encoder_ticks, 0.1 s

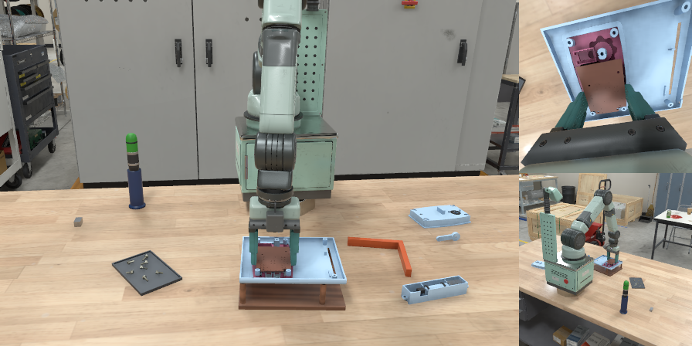R joints 6 48 -3 113 6 20 -6, 436 -89 82, 0 0 -100, 12 99 0, 68. Camera 1257 -218 573, -93 11 -35, 11 99 1
2112,2592,2018,3329,2119,2273,1976,68

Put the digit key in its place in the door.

2113,2599,2019,3325,2119,2270,1976,64
